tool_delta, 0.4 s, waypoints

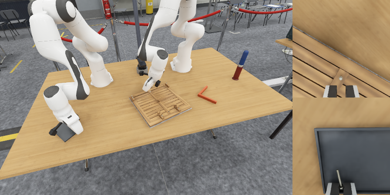R -460 688 539, 0 100 -1, -79 1 61, 6. L -2 638 852, -27 95 17, 52 0 85, 12. Camera 1467, -3 65 76, 100 5 0

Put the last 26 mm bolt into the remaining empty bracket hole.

R501504501500500500494 L500500500
